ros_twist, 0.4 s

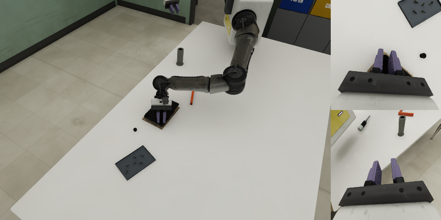R 424 -155 187, -38 82 -43, 90 43 0, 27. L 470 695 46, -2 70 -71, 100 4 1, 16. Base. Camera 418 1364 865, 3 -67 -74, -100 -5 0

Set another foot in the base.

right_twist: {linear: {x: 0.000, y: 0.000, z: 0.000}, angular: {x: 0.00, y: 0.00, z: 0.00}}
right_gripper: {position: 0.027}
left_twist: {linear: {x: 0.000, y: 0.000, z: -0.001}, angular: {x: 0.00, y: 0.00, z: 0.00}}
left_gripper: {position: 0.027}
cmd_vel: {linear: {x: 0.000, y: 0.000}, angular: {z: 0.000}}
